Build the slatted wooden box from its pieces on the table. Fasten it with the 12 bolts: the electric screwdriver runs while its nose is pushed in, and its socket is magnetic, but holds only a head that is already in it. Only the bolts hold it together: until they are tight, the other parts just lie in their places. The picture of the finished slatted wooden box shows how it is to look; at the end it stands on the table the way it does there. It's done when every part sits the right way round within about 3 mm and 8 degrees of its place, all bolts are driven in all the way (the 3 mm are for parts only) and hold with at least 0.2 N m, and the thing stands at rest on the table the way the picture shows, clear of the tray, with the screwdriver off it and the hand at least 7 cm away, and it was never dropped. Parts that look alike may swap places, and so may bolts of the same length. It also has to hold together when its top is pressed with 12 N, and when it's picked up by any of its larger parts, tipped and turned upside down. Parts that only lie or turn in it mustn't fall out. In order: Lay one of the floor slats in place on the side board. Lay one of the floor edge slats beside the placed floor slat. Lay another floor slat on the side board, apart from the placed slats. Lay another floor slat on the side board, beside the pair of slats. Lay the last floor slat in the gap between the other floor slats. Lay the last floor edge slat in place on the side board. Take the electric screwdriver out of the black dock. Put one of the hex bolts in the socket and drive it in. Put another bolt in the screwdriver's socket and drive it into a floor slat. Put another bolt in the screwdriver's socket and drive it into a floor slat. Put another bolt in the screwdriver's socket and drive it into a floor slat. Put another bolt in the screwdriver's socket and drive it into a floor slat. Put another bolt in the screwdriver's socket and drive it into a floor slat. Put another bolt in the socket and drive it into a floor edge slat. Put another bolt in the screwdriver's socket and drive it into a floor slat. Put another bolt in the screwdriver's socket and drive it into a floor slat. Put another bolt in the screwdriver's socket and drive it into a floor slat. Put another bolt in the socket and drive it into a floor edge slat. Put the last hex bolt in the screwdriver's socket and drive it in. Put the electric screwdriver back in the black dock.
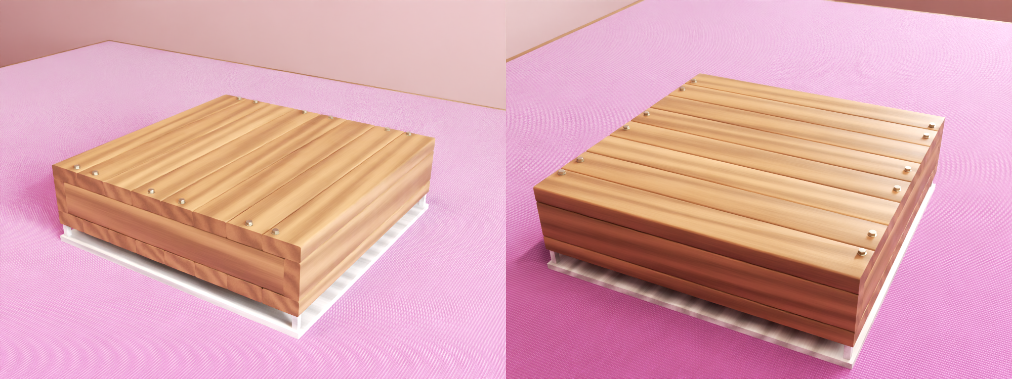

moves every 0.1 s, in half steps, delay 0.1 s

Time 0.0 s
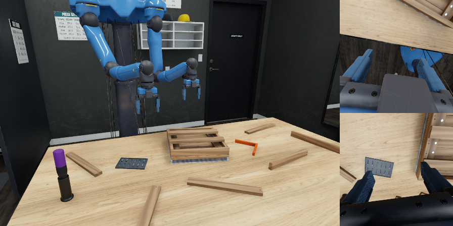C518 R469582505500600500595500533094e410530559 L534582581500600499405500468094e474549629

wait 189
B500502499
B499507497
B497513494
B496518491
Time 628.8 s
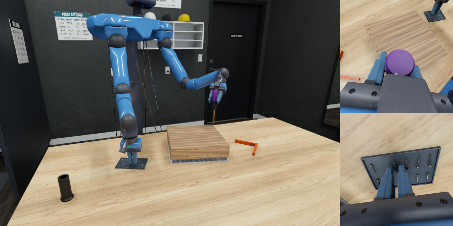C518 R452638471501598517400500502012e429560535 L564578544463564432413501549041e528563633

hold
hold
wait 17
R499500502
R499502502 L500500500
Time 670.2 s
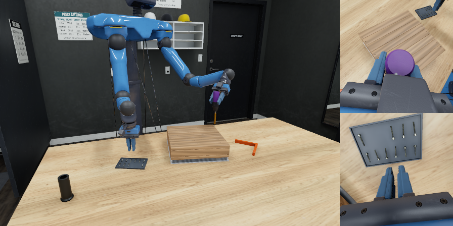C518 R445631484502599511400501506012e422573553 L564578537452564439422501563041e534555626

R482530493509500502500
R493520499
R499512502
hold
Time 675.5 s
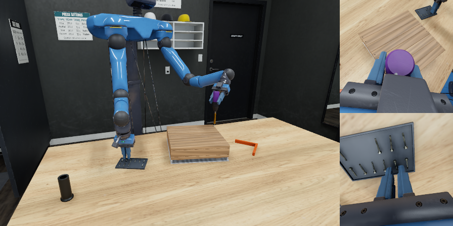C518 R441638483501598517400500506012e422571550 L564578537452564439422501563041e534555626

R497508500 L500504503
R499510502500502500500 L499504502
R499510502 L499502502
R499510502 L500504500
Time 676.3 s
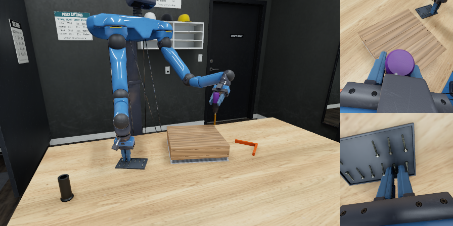C518 R441641483501598517400500507012e422571549 L564580538452564439422501563041e534556626

hold
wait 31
R499500502500500500497
L500502500
L499508502
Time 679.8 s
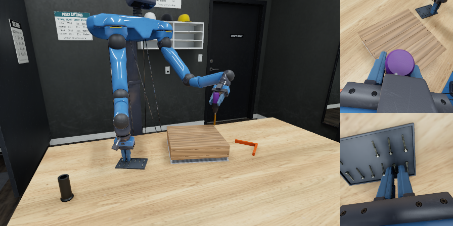C518 R441641483501598517400500507012e422571549 L564581537452564439422501563041e534556626

L499512502
R499500502500500500497 L499512502
L499508502
R500500500500500500497 L499504502
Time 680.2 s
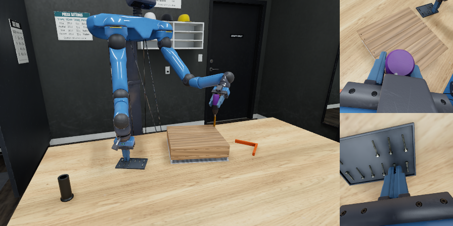C518 R441641483501598517400500507003e422571550 L564583538452564439422501563041e533556626

L499504502
L500508500
R500500500500500500505 L502510501
L503510500
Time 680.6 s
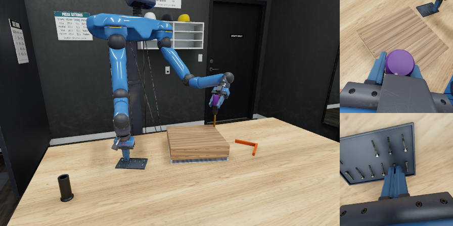C518 R441641483501599517400500507002e422571549 L564584538452563439422501563041e533556626

R500494500
R498484499 L500508500
R498470499
R500458500 L500510500
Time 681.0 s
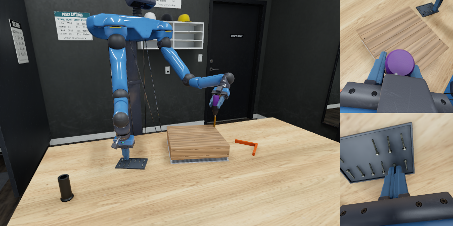C518 R441636483501599517400500507002e422571550 L564584538452563439422501563041e533556626

R502460501
R503470500
R501484498
hold
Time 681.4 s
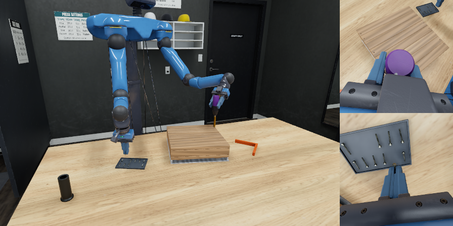C518 R441631483501599517400500507002e422571550 L564584538452563439422501563041e533556626

hold
L500508500
hold
hold
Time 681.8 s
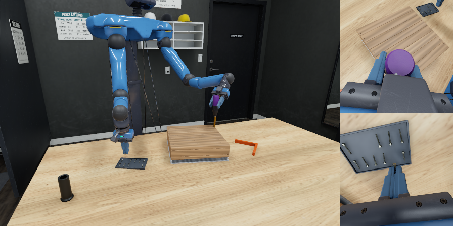C518 R441631483501598517400500507002e422571550 L564584538452563439422501563041e533556626

L500508500
hold
hold
hold
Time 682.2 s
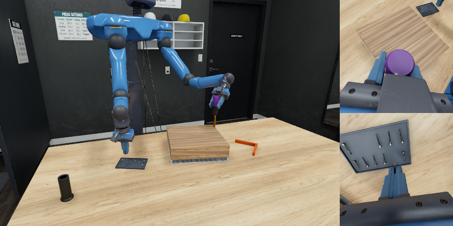C518 R441631483501599517400500507002e422571550 L564584538452563439422501563041e533556626

hold
hold
hold
hold
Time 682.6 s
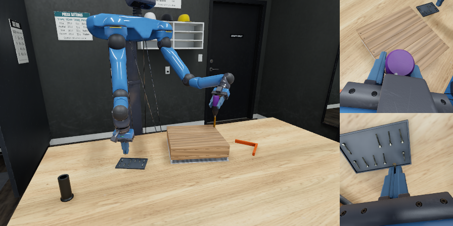C518 R441631483501599517400500507002e422571550 L564584538452563439422501563041e533556626

hold
hold
hold
hold
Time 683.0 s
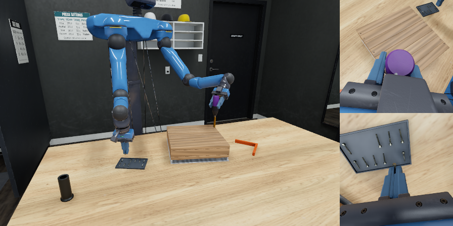C518 R441631483501599517400500507002e422571550 L564584538452563439422501563041e533556626

hold
hold
hold
hold
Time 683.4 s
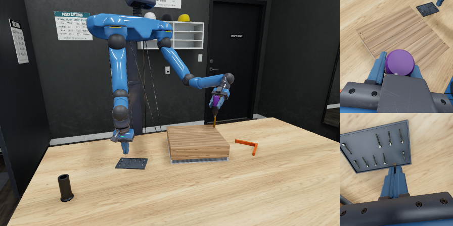C518 R441631483501599517400500507002e422571550 L564585538452563439422501563041e533556626

hold
hold
hold
hold
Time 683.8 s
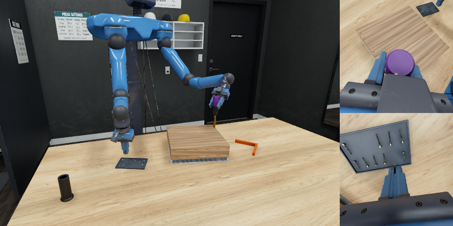C518 R441631483501599517400500507002e422571550 L564585538452564439422501563041e533556626

hold
hold
hold
hold
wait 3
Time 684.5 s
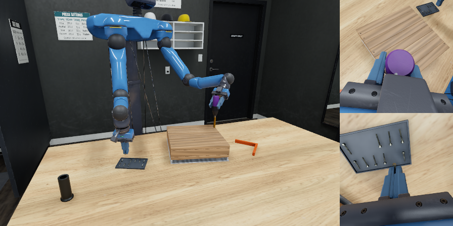C518 R441631483501599517400500507002e422571550 L564585538452564439422501563041e533556626

hold
hold
hold
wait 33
R504498501497500500500
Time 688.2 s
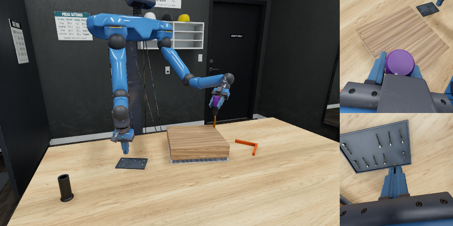C518 R441631483501599517400500507002e422571550 L564585538452564439422501563041e533556626

R513496503493498499500 L500506500
R527492508486498499500
R545488518476496498500 L500506500
R561484526466494498500 L500508500
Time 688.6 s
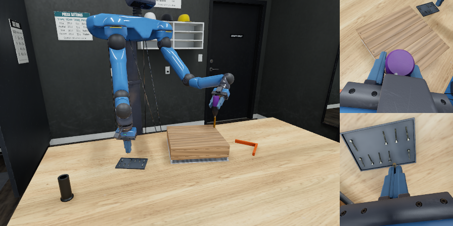C518 R447629485502600506400501505002e422575558 L564585538452564439422501563041e533556626

R576476530457494496500
R583472534454494496500 L502508501
R587472532453492495500 L500510500
R589472530453492495500 L500510500
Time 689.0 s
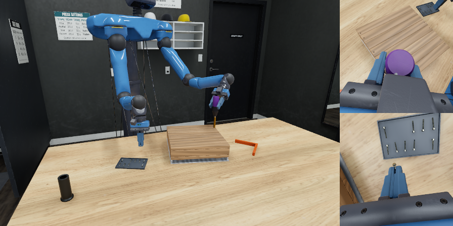C518 R464623492504596472400504499002e421580576 L564585538452563439422501563041e533556626

R589470533453492495500
R592470535453492495500 L500510500
R592470535453492495500
R589470536453492495500
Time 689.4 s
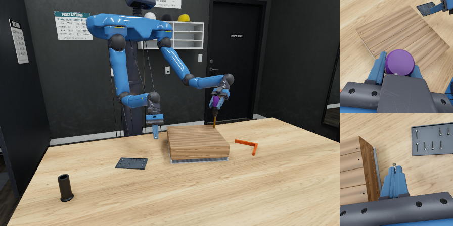C518 R484616499509579439400505491002e418581586 L564586538452563439422501563041e533556626

R588470535453492495500
R588468535453492495500
R586466536453492495500
R584464536454492496500
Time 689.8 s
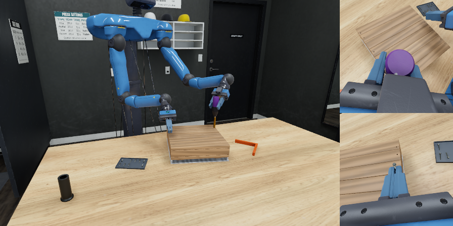C518 R506608508516548414401503483002e421581587 L564586538452563439422501563041e533556626

R575468532460492499500
R561474526468494498500
R542482518477496497500
R524488512486498499500
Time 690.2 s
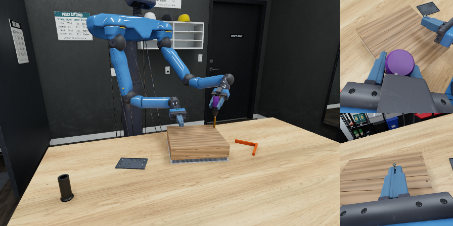C518 R517603513520529406402501479002e428580587 L564586538452563439422501563041e533556626

hold
hold
hold
R501500498
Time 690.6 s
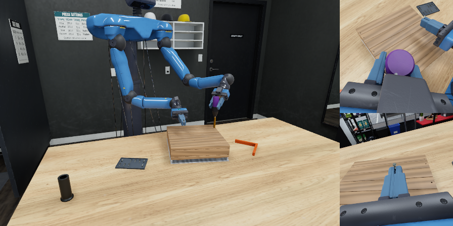C518 R518602514520526406402500479002e428580587 L564586538452563439422501563041e533556626

hold
hold
hold
hold
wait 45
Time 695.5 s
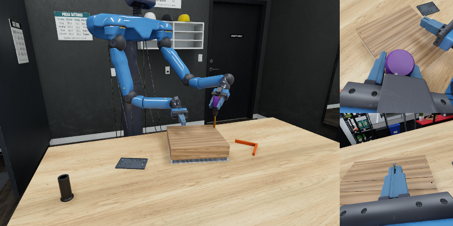C518 R518602514520526406402500479002e428580587 L564586538452563439422501563041e533556626

hold
hold
hold
hold
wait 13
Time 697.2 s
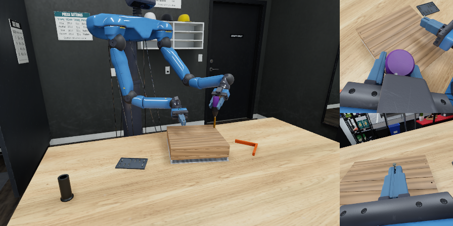C518 R518602514520526406402500479002e428580587 L564585538452563439422501563041e533556626

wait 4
L500506500
L500502500
L500494500
L498484499
L488474493500502500500
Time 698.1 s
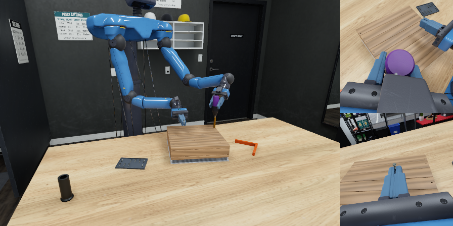C518 R518602514520526406402500479002e428580587 L564584537452564440422501563041e533557626

L473460486500504500500
L450458476500508500500
L434458465500512500500
L423458459500512500500
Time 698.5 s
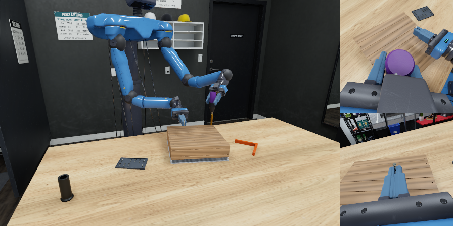C518 R518602514520526406402500479002e429580587 L552575531448564443427501568041e530556622

L417458454500512500500
L415458452500514500500
L415458455500514500500
L414460457500514500500
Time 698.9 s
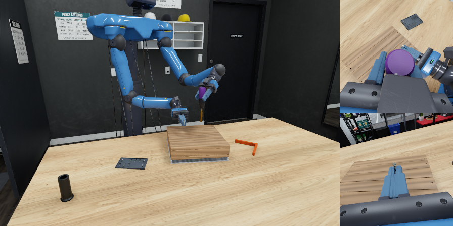C518 R518602514520526406402500479002e429580587 L535567522444564448433501574041e525553615

L411458457499514502500
L419464460499512502500
L432474466500510500500
L452486474500508500500
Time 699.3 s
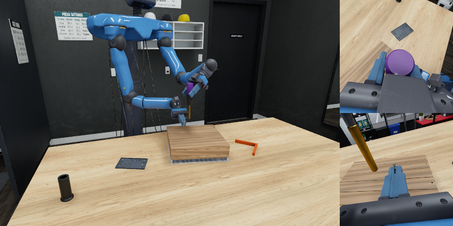C518 R518602514520526406402500479002e428580587 L517560513439564454440501580041e519549607

L470494483500506500500
L485500493
L496504499
hold
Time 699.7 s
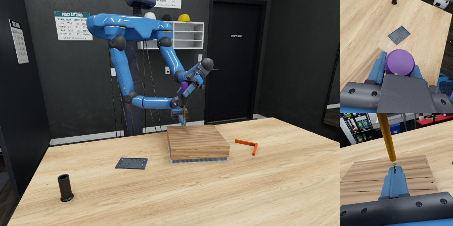C518 R518602514520526406402500479002e428580587 L513561510437564455442501582041e517548605

R499498502
hold
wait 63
L500500500
L503502500
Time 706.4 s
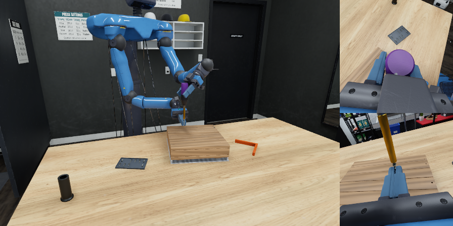C518 R518602514520526406402500479002e428580587 L513561510437564455442501582041e517548605

L502504501
L500504500
hold
L499500502
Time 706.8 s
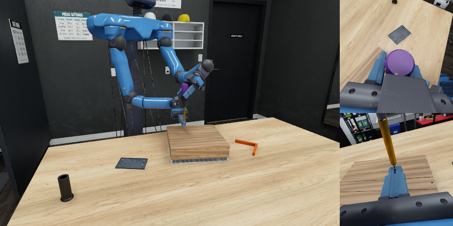C518 R518602514520526406402500479002e428580587 L513562510437564455442500582041e517548605

L500500500498494499500
L501498498500488500500
L501498498500482500500
L501498498500480500500
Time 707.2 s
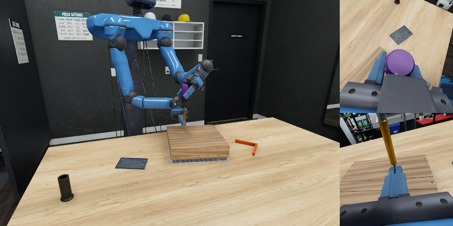C518 R518602514520527406402500479002e428580587 L514562510440564451437501578041e516551607

L500498500500482500500
L501498498500482500500
L501498498500488500500
hold
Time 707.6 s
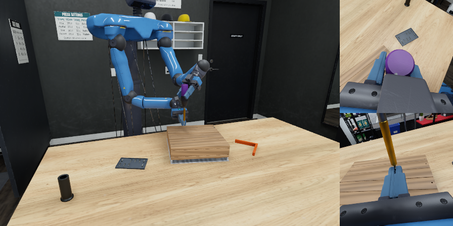C518 R518602514520526406402500479002e428580587 L514562509448564444427501568041e514554610

hold
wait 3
L499498502498498499500
hold
hold
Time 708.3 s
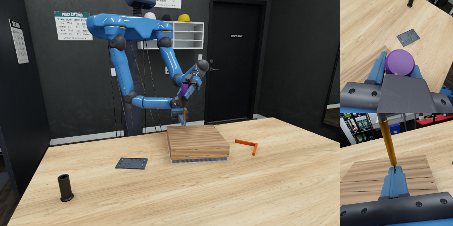C518 R518602514520527406402500479002e428580587 L514562509449564443426501567041e513555610

hold
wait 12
L500496500497502500500
L499498502497508500500
L497498503500512500500
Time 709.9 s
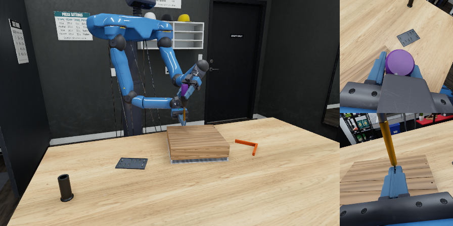C518 R518602514520527406402500479002e428580587 L514562509447564444428501569041e514554610

L497498503500516500500
L497498503500516500500
hold
L499496502497502500500
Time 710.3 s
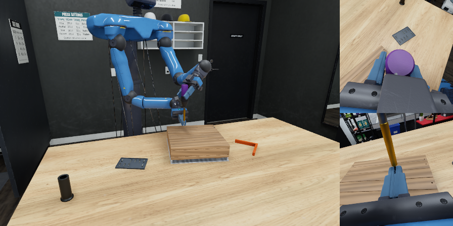C518 R518602514520526406402500479002e428580587 L514563510442564450435501576041e516551607

hold
hold
hold
hold
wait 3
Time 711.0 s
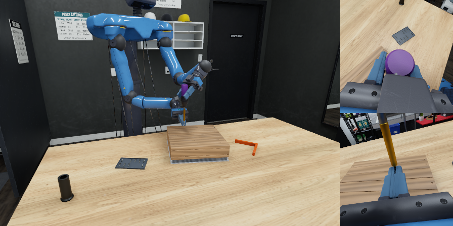C518 R518602514520526406402500479002e428580587 L514563510442564449435501576041e516551608

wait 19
R500500500500500500514
R500500500500500500510
hold
hold
L499498502500500500500
hold
R499498504 L500496503
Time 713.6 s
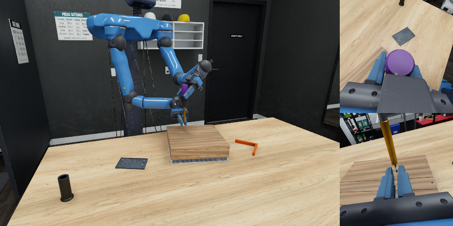C518 R518602514520526406402500479012e429580587 L514562510442563449435501576041e516552608

R497500510 L500490503
R492500517 L504484501
R486500517506500499500 L514482501500496500500
R477502510516500500500 L529484505500492500500
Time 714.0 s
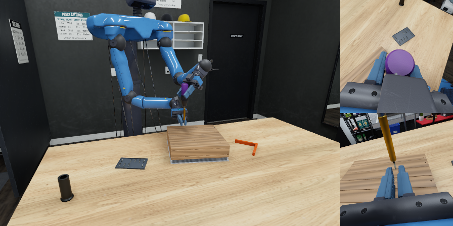C518 R516603517520528406402500479012e426580588 L515560510442563448434501575041e516551607

R463506491526502500500 L552494509500486500500
R451508471534502502500 L572508512500480500500
R442512454543502501500 L587520516500474500500
R438514443548502500500 L594526517500472500500
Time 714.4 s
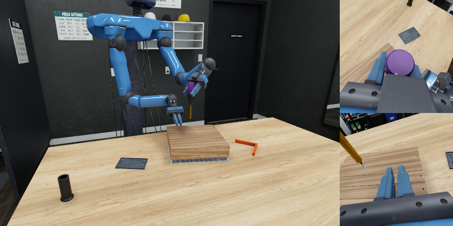C518 R508604513519547414402504481012e420581588 L527561512449563442426501567041e521552611

R436516439550502502500 L597530516500472500500
R436518439551502500500 L598530515501470498500
R436524439551502500500 L598528515501470498500
R435530440550504502500 L593528515500474500500
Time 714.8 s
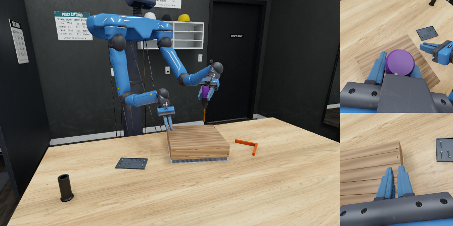C518 R492609497518579442402512486012e422580582 L552569515465564431411501546041e526554616

R435538440552504503500 L580530513500478500500
R436544439552502503500 L562528509500482500500
R438544440550502502500 L539524506500488500500
R439544446548502500500 L520518503500492500500
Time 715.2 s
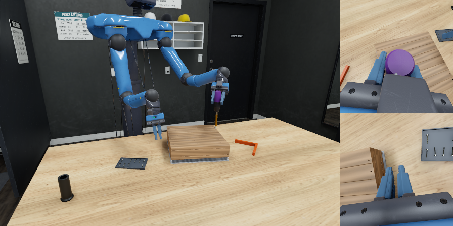C518 R480618485516595472401514492012e428576565 L566575517474564427406501535041e530553619

R440546447548502500500 L507510503
R445548451543504501500 L500506503
R453546460534502502500
R464542471527502501500
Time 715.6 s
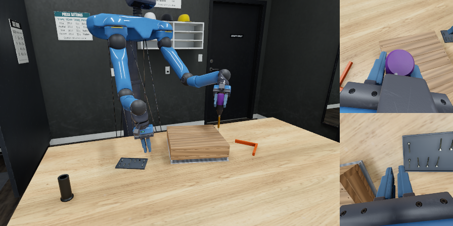C518 R467628474516599505401516499012e430566543 L567578517475564427405501532041e530554619

R478538482517502501500
R488532493508500499500
R493522499503500500500
R497514500
